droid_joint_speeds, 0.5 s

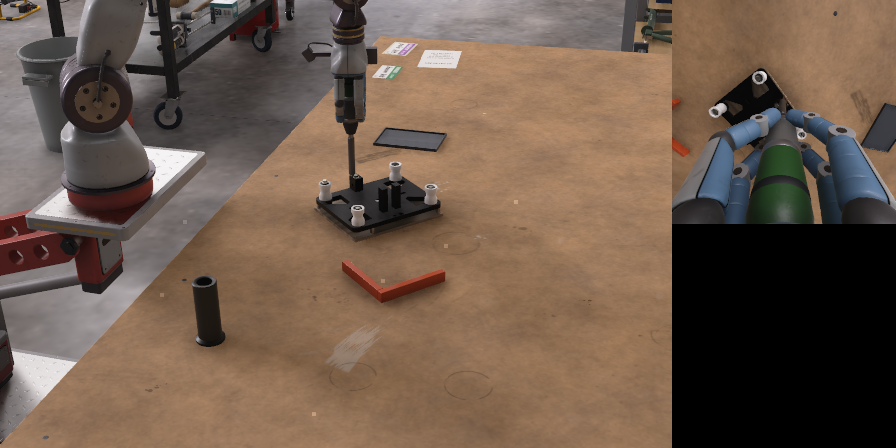R joints -33 20 116 0 44 -71, 694 257 187, 0 0 -100, -23 97 0, 5, tips 21 -11 145, 18 10 145, -18 4 145, -18 -7 146. Torso joints 375. Base. Camera 1272 -1524 928, -29 84 -46, 95 31 -4

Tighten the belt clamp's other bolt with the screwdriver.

[0.00, 0.00, -0.01, 0.00, 0.00, 0.00, 1.00, 0.000, 0.000, 0.000, 0.000, 0.000, 0.000, 0.000, 0.000, 0.000, 0.000, 0.000, 0.000, 0.000, 0.000, 0.000, 0.000]
